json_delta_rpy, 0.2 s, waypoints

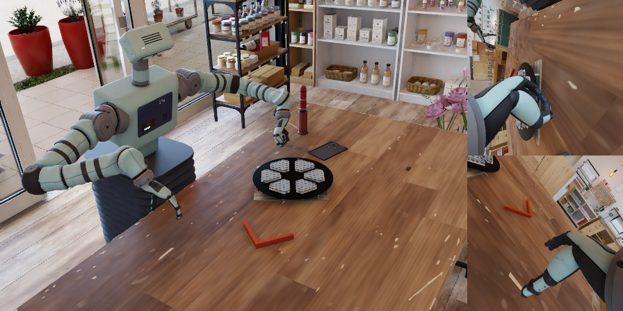R 454 -319 149, 1 0 -100, 98 17 1, 81, tips 13 -11 103, 18 87 105, 3 89 105. L 451 410 44, 43 7 -90, 5 99 11, 0, tips 15 -34 89, 16 -46 91, 6 -36 57. Base. Camera 1399 -1148 1007, -55 69 -48, 80 59 -7

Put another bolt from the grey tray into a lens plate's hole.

{"right": {"position": {"x": 0.1, "y": -0.2, "z": -0.1}, "thumb": {"thumb_x": 0.1, "thumb_y": -0.1, "thumb_z": 0.0}, "index": {"index_x": 0.0, "index_y": 1.4, "index_z": -0.8}, "middle": {"middle_x": 0.0, "middle_y": 0.2, "middle_z": 0.0}}, "left": {"position": {"x": 4.2, "y": -1.6, "z": 6.8}, "rotation": {"roll": 0.5, "pitch": -8.5, "yaw": -0.9}, "thumb": {"thumb_x": 0.1, "thumb_y": -0.7, "thumb_z": -1.0}, "index": {"index_x": 0.1, "index_y": 0.7, "index_z": -1.1}, "middle": {"middle_x": 0.0, "middle_y": 0.0, "middle_z": 0.1}}, "base": {"forward": 0.0, "left": 0.1, "turn_left": 0.0}}
